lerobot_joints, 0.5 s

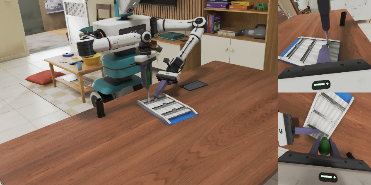R joints 99 37 -91 116 -82 91 -113, 386 -118 133, 1 0 -100, 21 -98 0, 35. L joints 94 32 -131 117 123 13 136, 393 -69 48, 19 -87 -46, -98 -21 0, 0. Torso joints 281. Base. Camera 1553 -1097 722, -73 57 -39, 64 77 -7
{"right_j1.pos": 98.6, "right_j2.pos": 36.6, "right_j3.pos": -90.8, "right_j4.pos": 115.6, "right_j5.pos": -82.1, "right_j6.pos": 90.6, "right_j7.pos": -113.0, "right_grip.pos": 27, "left_j1.pos": 93.9, "left_j2.pos": 32.0, "left_j3.pos": -131.5, "left_j4.pos": 116.7, "left_j5.pos": 123.4, "left_j6.pos": 12.8, "left_j7.pos": 135.6, "left_grip.pos": 0, "t1.pos": 280.7, "forward.pos": 0.0, "left.pos": 0.0, "turn_left.pos": 0.0}

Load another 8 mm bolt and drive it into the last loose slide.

{"right_j1.pos": 98.2, "right_j2.pos": 36.6, "right_j3.pos": -91.1, "right_j4.pos": 115.6, "right_j5.pos": -82.7, "right_j6.pos": 90.3, "right_j7.pos": -113.0, "right_grip.pos": 0, "left_j1.pos": 94.0, "left_j2.pos": 31.7, "left_j3.pos": -131.7, "left_j4.pos": 116.4, "left_j5.pos": 123.7, "left_j6.pos": 12.6, "left_j7.pos": 135.7, "left_grip.pos": 0, "t1.pos": 280.6, "forward.pos": -0.1, "left.pos": 0.0, "turn_left.pos": 0.0}
